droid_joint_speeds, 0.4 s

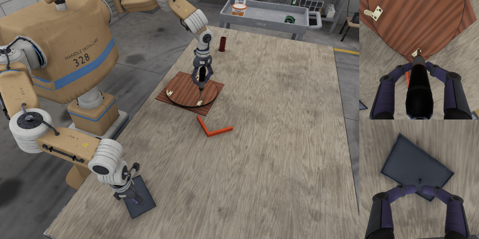R joints 81 40 -93 54 -74 6 112, 470 -389 27, 2 14 -99, 99 -12 0, 9, tips 0 -13 130, 0 12 131. L joints 108 10 -127 56 -66 31 4, 527 228 146, 5 -2 -100, 71 71 2, 23, tips 0 20 146, 0 -20 146. Torso joints 469. Base. Camera 762 -677 824, -25 65 -71, 93 37 1

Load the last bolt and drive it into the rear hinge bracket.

[-0.01, -0.02, -0.01, -0.04, 0.02, 0.01, -0.01, 0.93, 0.000, 0.000, 0.000, 0.000, 0.000, 0.000, 0.00, 0.00, 0.00, 0.00, 0.00, 0.00, 0.00, 0.93, 0.000, 0.000, 0.000, 0.000, 0.000, 0.000, 0.000, 0.000, 0.000, 0.000]
